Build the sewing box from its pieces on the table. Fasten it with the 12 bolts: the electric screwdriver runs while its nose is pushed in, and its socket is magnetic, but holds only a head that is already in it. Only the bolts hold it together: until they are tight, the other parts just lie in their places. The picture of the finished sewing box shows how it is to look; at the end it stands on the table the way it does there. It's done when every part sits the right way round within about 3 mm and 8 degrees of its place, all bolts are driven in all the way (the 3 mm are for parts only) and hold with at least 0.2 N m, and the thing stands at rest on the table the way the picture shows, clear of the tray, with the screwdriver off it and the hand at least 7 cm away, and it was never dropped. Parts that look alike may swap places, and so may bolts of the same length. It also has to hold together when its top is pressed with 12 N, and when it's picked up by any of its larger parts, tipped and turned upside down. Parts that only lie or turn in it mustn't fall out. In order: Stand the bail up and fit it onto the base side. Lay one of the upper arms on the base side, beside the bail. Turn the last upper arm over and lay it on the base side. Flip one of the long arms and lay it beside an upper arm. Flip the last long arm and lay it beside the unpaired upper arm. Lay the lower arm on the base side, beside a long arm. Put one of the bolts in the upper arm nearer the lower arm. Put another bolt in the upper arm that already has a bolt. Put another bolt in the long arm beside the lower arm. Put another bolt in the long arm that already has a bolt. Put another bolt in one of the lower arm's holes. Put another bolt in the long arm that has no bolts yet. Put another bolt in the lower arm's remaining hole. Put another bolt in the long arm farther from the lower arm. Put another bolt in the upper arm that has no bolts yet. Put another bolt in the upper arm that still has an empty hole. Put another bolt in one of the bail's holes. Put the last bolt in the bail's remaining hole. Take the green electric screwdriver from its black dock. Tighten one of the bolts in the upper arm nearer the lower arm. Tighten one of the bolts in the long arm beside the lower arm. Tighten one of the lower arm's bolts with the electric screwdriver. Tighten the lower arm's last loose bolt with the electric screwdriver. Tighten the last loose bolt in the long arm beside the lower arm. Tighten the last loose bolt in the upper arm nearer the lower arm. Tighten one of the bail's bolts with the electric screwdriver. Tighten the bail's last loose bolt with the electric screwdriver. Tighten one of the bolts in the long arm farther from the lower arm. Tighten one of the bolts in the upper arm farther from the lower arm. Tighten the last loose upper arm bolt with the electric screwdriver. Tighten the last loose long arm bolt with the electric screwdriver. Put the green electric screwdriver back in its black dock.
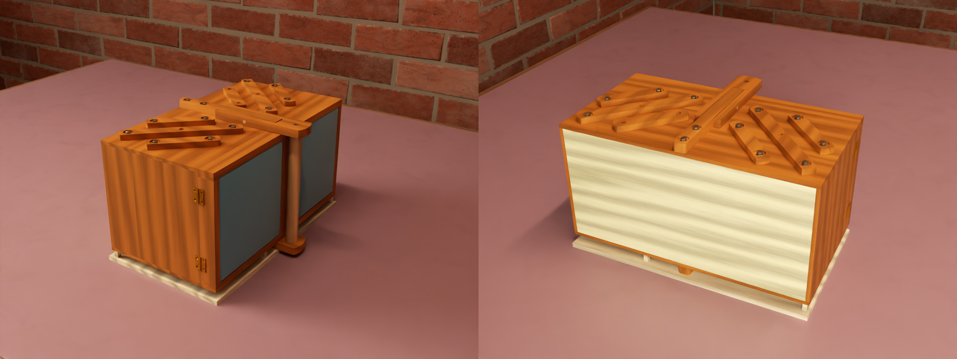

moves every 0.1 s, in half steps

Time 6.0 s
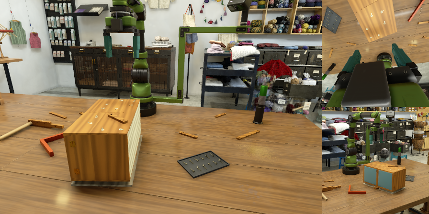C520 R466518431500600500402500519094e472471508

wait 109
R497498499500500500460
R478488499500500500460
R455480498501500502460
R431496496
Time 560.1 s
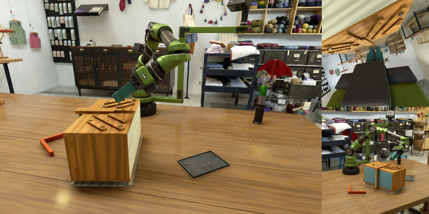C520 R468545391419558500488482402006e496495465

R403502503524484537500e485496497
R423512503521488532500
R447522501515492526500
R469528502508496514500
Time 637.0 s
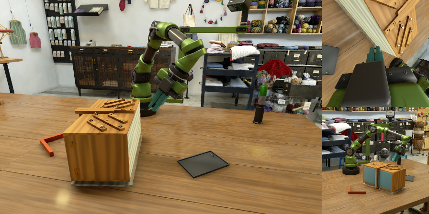C520 R494556405445582515425444535006e500494468

R472486504531452510500
R473486502532454511500
R477484500532454511500
R477484500534456510500
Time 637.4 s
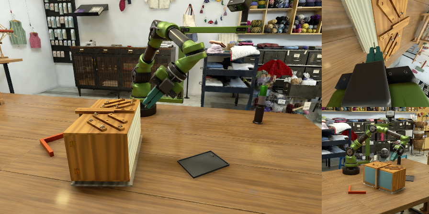C520 R489554406435575513424435498006e500493469

R478484499535456512500
R478486499536458514500
R480486498536458514500
R480486498538458513500
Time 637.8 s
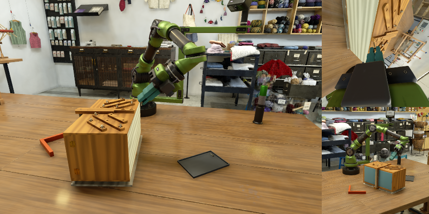C520 R484550405424565508440435453006e501492471

R482484497539460515500
R484486496538462517500
R485486495538462517500
R484488493540462516500
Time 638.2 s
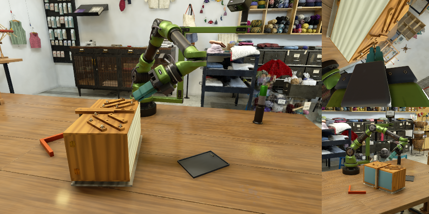C520 R480547404416554501466448422006e502491472

R486488492541464518500
R489490493542466520500
R490494494542468520500
R489496493540470521500
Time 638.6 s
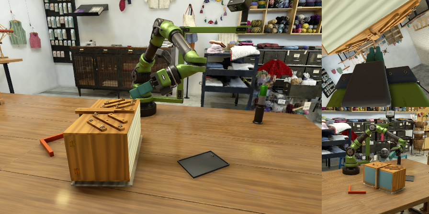C520 R477545403410543493494472404006e503491474

R492500493537472520500
R494506494532476519500
R494510494525482515500
R494518497519488512500e498506492
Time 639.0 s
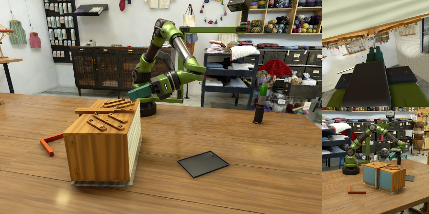C520 R476546401406532486514497401006e505491474

R495520499513492506500
R496514500
hold
hold
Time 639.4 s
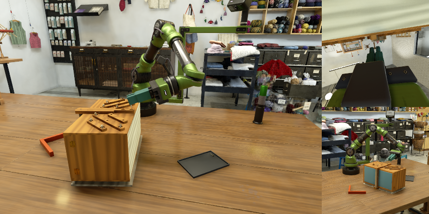C520 R475549401406530484518503402006e504492473

hold
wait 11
R500502500
R502508499
R502512499
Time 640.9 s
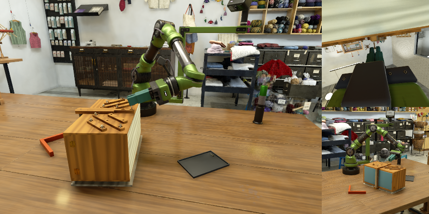C520 R475550401406530484518503402006e504492472

R500512500
R500508500
R500504500
R497502499
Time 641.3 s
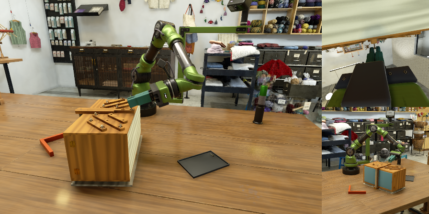C520 R475551401406530484518503402006e504493472

R496504500
hold
hold
hold
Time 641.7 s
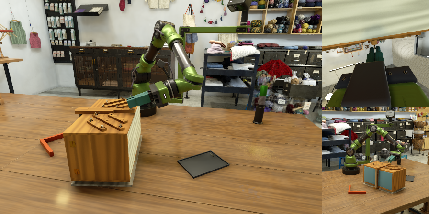C520 R475552401406530484518503402006e504493472

R502502499
hold
R500502500500500500500
hold
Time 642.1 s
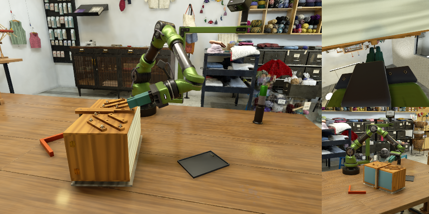C520 R475552401406530484518503402006e504493471

hold
hold
R500500500
hold
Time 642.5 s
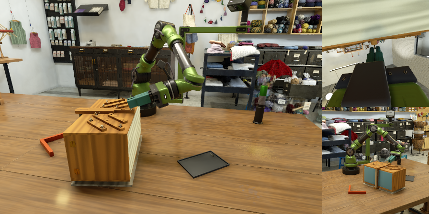C520 R475552401406530484518503402006e504493471

hold
hold
hold
hold
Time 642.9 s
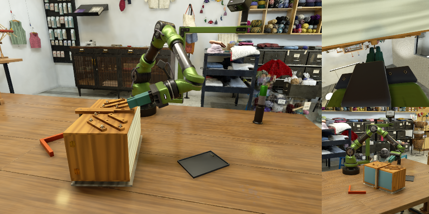C520 R475552401406530484518503402006e504493471

hold
hold
hold
hold
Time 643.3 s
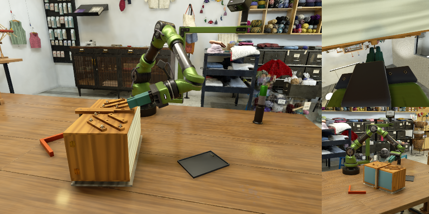C520 R475552401406530484518503402006e504493471

hold
R500500500500500500514
R500500500500500500504
hold
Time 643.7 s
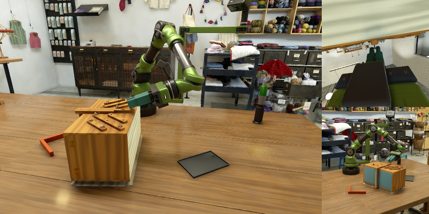C520 R475552401406530484518503402006e505493471

R500492500
R502484499502500499521
R513478499509498495500
R528478500517494490500
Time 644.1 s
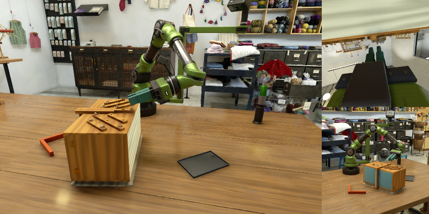C520 R477549401407533484519507402010e504492472

R545492497528488481500
R555510496539484475500
R562524496542480473500
R565530497541478471500
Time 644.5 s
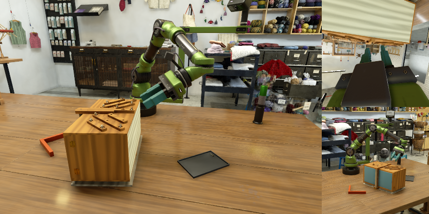C520 R489551401417553485534529411031e503491473

R567534496540476472500
R570538497537472472500
R572540497536470470500
R574540496534470471500
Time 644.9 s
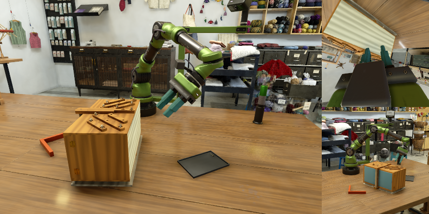C520 R502558400431571487556541427031e503493470

R575544498532468472500
R575546498530464471500
R575546498527462471500
R574548496526462469500
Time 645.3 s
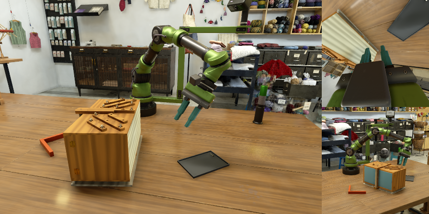C520 R521569399454588490582539459031e503497466

R574550496523462468500
R572552497519460468500
R571552498517460469500
R568552498516458468500
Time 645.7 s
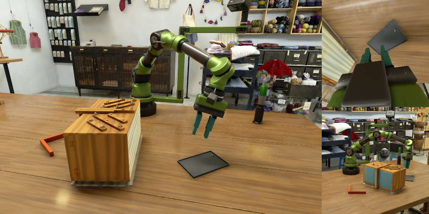C520 R536580399477597494597522491031e501502460

R564554500513458467500
R558556501510460469500
R542556501505470476500
R528548500503480485500
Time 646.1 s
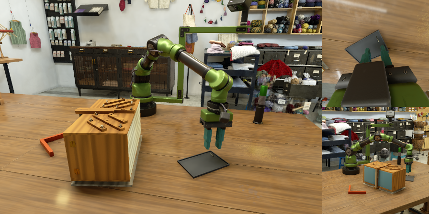C520 R547592399498600497599502517031e498508455

R513528499500490493500
R504510500
R500502500499500498500
hold
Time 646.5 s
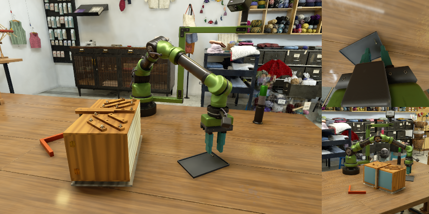C520 R548594399501600497598500520031e498510454

hold
hold
hold
hold
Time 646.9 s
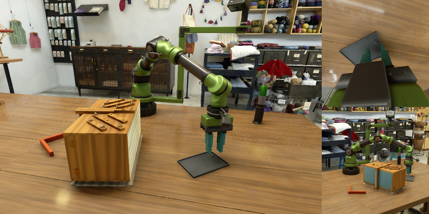C520 R548594399501600497598500520031e498510454

hold
hold
hold
hold
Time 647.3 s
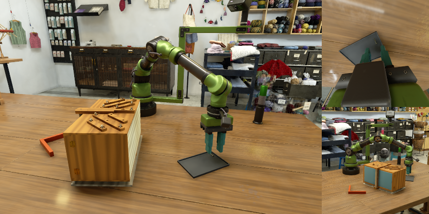C520 R548594399501600497598500520031e498510454

hold
hold
hold
hold
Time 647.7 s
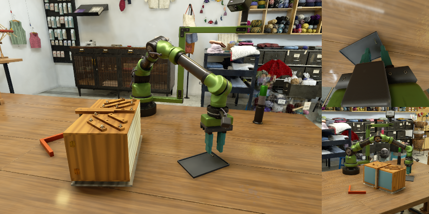C520 R548594399501600497598500520031e498510454

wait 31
R500500500500500500480
R500502500
R501506502500498500500
R503510501500496500500
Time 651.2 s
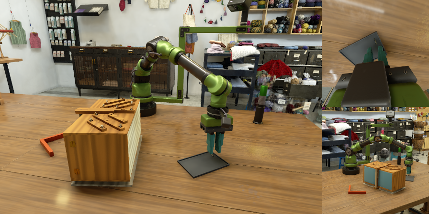C520 R548594399501600496598500520019e498510453

R505514501500494500500
R505514501500494500500
R505514501500494500500
R503512501
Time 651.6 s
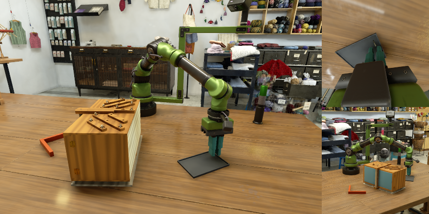C520 R549598399501600497597500524011e498512453

R503512501500498500500
R500510500
R500506500
R497504499
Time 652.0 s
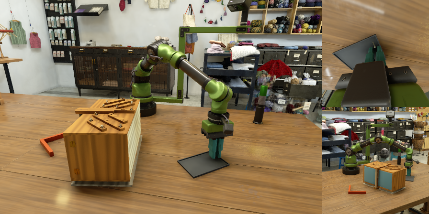C520 R550600399501600497597500525011e499512452

R495502499
R494502497
R497504499
R500506500
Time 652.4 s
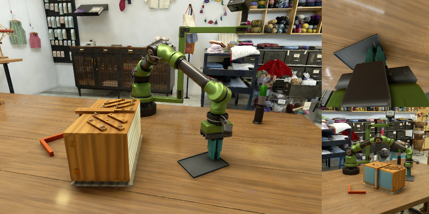C520 R549600399501600497597500525011e498513452

R500506500
R500504500
hold
hold
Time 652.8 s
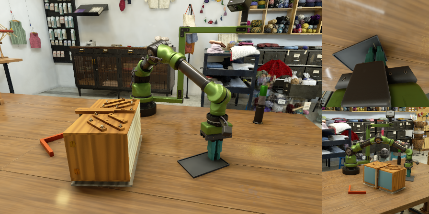C520 R549601399501600497597500525011e498513452

R500500500500500500489
hold
hold
hold
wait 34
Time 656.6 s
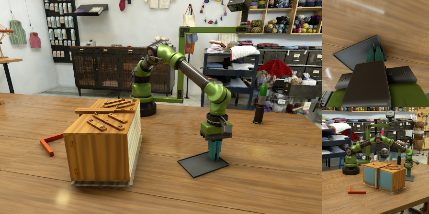C520 R549601399501600497597500525006e498513452

R500490500
R496464500499500503500
R487436501497504506500
R471418498493512516500
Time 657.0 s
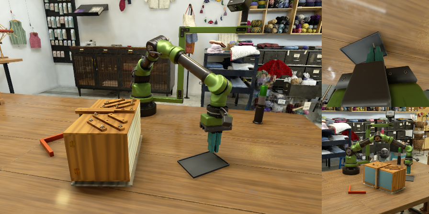C520 R547592399497600495597504523006e498509454

R452414498488518523500
R435420496482526529500
R423430494477530532500
R417438493473532534500
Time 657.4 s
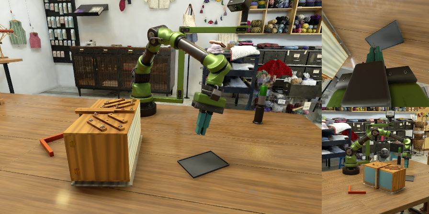C520 R532575398475595483597526502006e498498463

R414444492470532531500
R413448490466532529500
R415450489463532528500
R418450490461532525500
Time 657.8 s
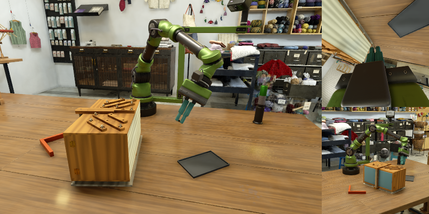C520 R514564396450581469586542471006e499491471

R420448493459530521500
R419448496457528518500
R418450499456528516500
R418454501455528514500
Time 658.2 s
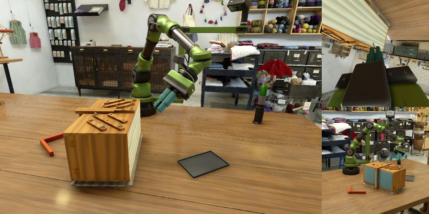C520 R496553395433562459571537440006e497485478

R420458505454526513500
R420462509453524511500
R422468513454522508500
R427478514456518504500e480486514
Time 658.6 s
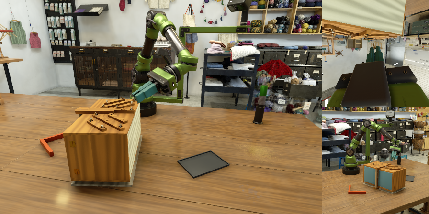C520 R481546397423544454559520422006e495481483

R437490516463516503500
R451504515470512501500
R463514512478508501500
R474522508487504501500
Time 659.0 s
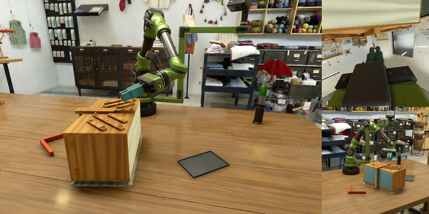C520 R470547400418531452551501414006e493480484

R484522505
R492512502498502501500
hold
R502500499499500498500
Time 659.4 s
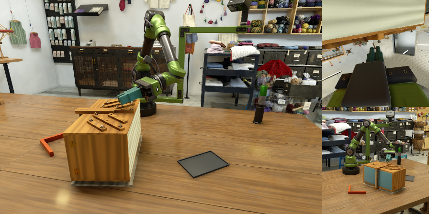C520 R468549401417530452550499413006e493481483

hold
hold
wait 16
R503506501
R503510501
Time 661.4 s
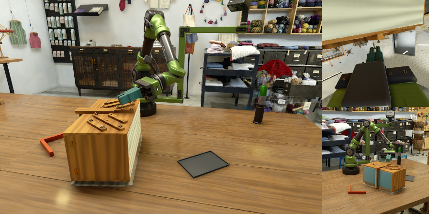C520 R468549401418530452550499414006e493481483

R501512502
R500510500
hold
R497504499
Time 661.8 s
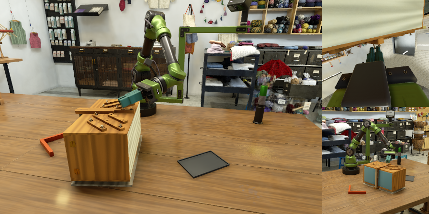C520 R468551401418530452550499414006e494482482

hold
R497502499
hold
R497504499
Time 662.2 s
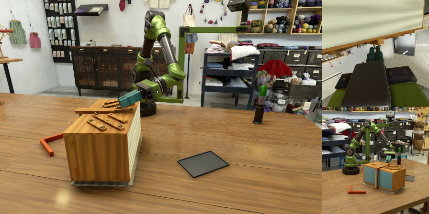C520 R468552400418530452550499414006e494482482

R498504501
R499504503
hold
hold
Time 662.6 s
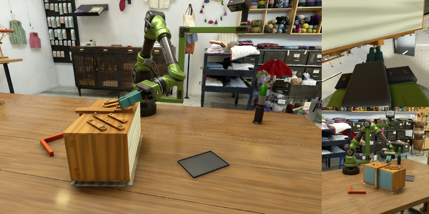C520 R468552401418530452550499414006e494482481

hold
hold
hold
hold
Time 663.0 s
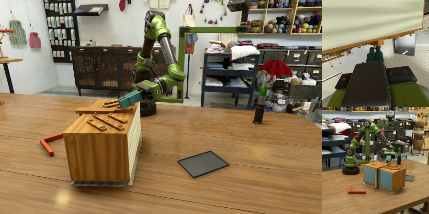C520 R468552401418530452550499414006e494482481

hold
hold
hold
hold
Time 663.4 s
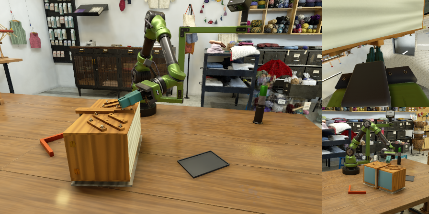C520 R468552401418530452550499414006e494482481

hold
hold
hold
hold
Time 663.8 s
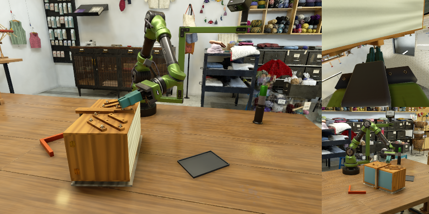C520 R468552401418530452550499414006e494482481

hold
hold
hold
hold
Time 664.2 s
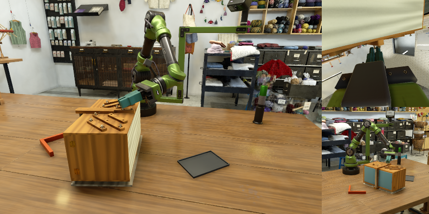C520 R468552401418530452550499414006e494482481

hold
hold
hold
hold
